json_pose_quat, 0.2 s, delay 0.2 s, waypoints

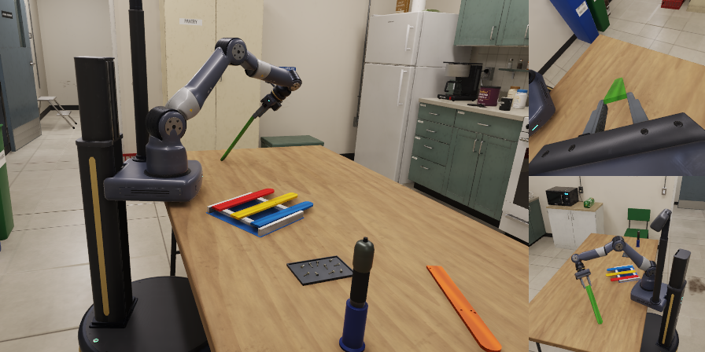R 388 426 244, -63 30 -72, 44 90 -1, 37. Base. Camera 345 -1366 522, 5 95 -30, 100 -4 4
{"arm": {"position": [0.388, 0.426, 0.244], "rotation": [0.365, -0.209, -0.904, -0.079], "gripper": 0.037}, "base": [0.000, 0.000, 0.000]}

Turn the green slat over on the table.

{"arm": {"position": [0.456, 0.394, 0.179], "rotation": [0.238, -0.218, -0.945, -0.052], "gripper": 0.000}, "base": [0.001, 0.000, 0.000]}
